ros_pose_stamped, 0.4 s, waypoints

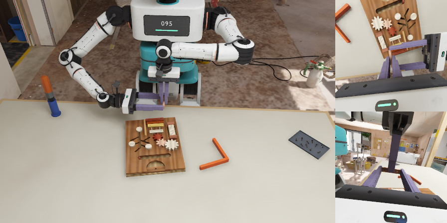R 360 -11 151, 0 100 0, 100 0 1, 68. L 360 1 159, 1 -1 -100, 0 -100 1, 7. Base. Camera 1364 76 975, -75 -4 -66, -6 100 0
right_pose: {position: {x: 0.3604, y: -0.0110, z: 0.1511}, orientation: {x: -0.497, y: -0.502, z: -0.501, w: 0.501}}
right_gripper: {position: 0.0675}
left_pose: {position: {x: 0.3596, y: 0.0012, z: 0.1586}, orientation: {x: 1.000, y: 0.000, z: 0.003, w: 0.004}}
left_gripper: {position: 0.0074}
base: {forward: 0.0000, left: 0.0000, turn_left: 0.000}

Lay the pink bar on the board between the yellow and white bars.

right_pose: {position: {x: 0.3604, y: -0.0110, z: 0.1511}, orientation: {x: -0.499, y: -0.503, z: -0.497, w: 0.501}}
right_gripper: {position: 0.0632}
left_pose: {position: {x: 0.3598, y: 0.0018, z: 0.1588}, orientation: {x: 1.000, y: 0.000, z: 0.003, w: 0.003}}
left_gripper: {position: 0.0376}
base: {forward: 0.0002, left: 0.0000, turn_left: 0.000}
